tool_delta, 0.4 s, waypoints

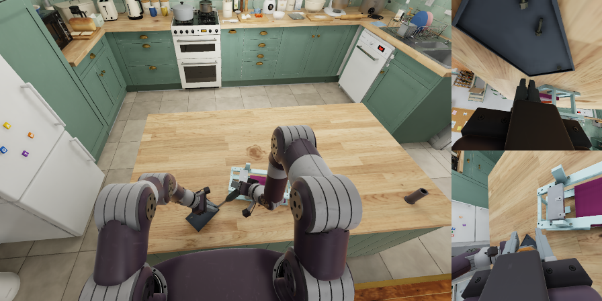R 54 761 439, -48 64 60, 83 56 7, 35. L -57 914 398, 66 75 5, -9 0 100, 6. Base. Camera 955, 0 76 64, 100 0 0

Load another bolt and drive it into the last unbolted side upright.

R533507469492501493490 L504498494505505496502 B500500500
